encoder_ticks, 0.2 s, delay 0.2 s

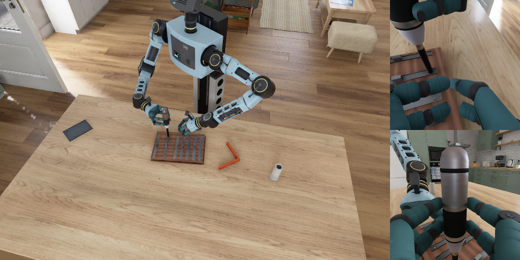R joints 26 9 -48 84 112 -49 6, 410 174 170, -9 100 2, 100 9 1, 26, tips 19 -21 130, 19 21 131, -19 21 131, -19 -21 131. L joints 39 96 -84 129 150 -18 -12, 339 207 79, 35 -74 -58, -91 -42 0, 0, tips 1 0 132, 19 -13 105, -19 -13 106, -19 13 106. Torso joints 669. Base. Camera 914 935 1166, -44 -46 -77, -72 69 -1
2348,2151,1498,3009,3320,1495,2120,26,19,-21,130,19,21,131,-19,21,131,-19,-21,131,2488,3140,1094,3517,3756,1847,1915,0,1,0,132,19,-13,105,-19,-13,106,-19,13,106,669,0,0,2048

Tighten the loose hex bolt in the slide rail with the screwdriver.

2347,2148,1498,2999,3321,1493,2113,11,18,0,122,18,-10,116,-19,-12,114,-19,13,114,2488,3139,1095,3516,3756,1846,1916,0,1,0,132,19,-13,105,-19,-13,106,-19,13,106,669,0,0,2048
